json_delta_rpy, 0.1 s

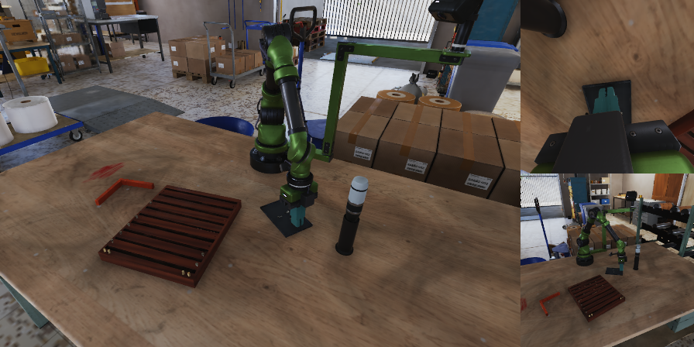R 296 248 35, 2 5 -100, 89 -45 0, 2. Camera 871 459 586, -72 -42 -54, -51 86 1

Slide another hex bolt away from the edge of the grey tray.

{"arm": {"position": {"x": -0.6, "y": -0.9, "z": -3.1}, "rotation": {"roll": 0.0, "pitch": 0.0, "yaw": -0.3}, "grip": 0.04}}
